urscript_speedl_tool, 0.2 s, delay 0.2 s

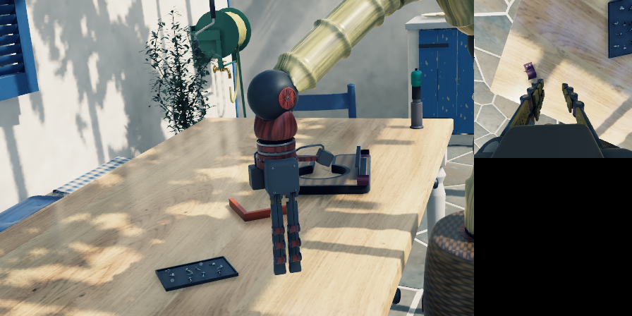R 42 480 1110, 0 100 0, -17 0 99, 42. Base. Camera 591, -2 26 96, 100 8 0

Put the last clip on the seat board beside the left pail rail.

speedl(in_tool([0.043, -0.092, 0.096, 0.02, 0.01, -0.46]), a=5)
rq_move(175)
set_base([0.000, 0.000, 0.00])
